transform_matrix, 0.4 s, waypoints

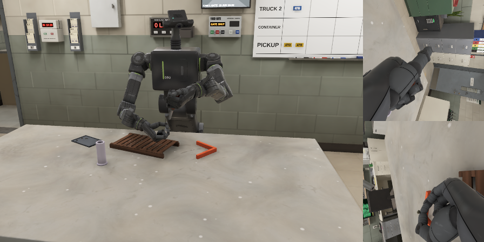R 565 67 122, -18 97 17, 70 24 -67, 0, tips 18 39 107, 19 51 108, 6 45 63, -10 43 56, -22 42 51. L 761 73 351, 23 -93 29, -81 -1 59, 0, tips 68 -94 80, 22 -40 71, 5 -34 63, -12 -32 62, -28 -42 72. Base. Camera 1930 341 618, -94 -15 -31, -16 99 -1
right matrix: 0.689 0.703 -0.176 0.565 -0.002 0.244 0.970 0.067 0.725 -0.668 0.169 0.122; gripper: 0.000; thumb: 0.018 0.039 0.107; index: 0.019 0.051 0.108; middle: 0.006 0.045 0.063; ring: -0.010 0.043 0.056; little: -0.022 0.042 0.051
left matrix: 0.547 -0.805 0.229 0.761 0.371 -0.012 -0.929 0.073 0.750 0.593 0.292 0.351; gripper: 0.000; thumb: 0.068 -0.094 0.080; index: 0.022 -0.040 0.071; middle: 0.005 -0.034 0.063; ring: -0.012 -0.032 0.062; little: -0.028 -0.042 0.072
base: 0.000 0.000 0.000

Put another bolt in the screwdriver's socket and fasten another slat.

right matrix: 0.685 0.712 -0.155 0.565 -0.001 0.213 0.977 0.065 0.728 -0.669 0.146 0.124; thumb: 0.018 0.043 0.105; index: 0.020 0.047 0.105
left matrix: 0.553 -0.807 0.208 0.735 0.299 -0.041 -0.953 0.054 0.778 0.590 0.219 0.324; thumb: 0.065 -0.095 0.080; index: 0.022 -0.041 0.066; middle: 0.005 -0.037 0.059; ring: -0.011 -0.034 0.058; little: -0.028 -0.043 0.071
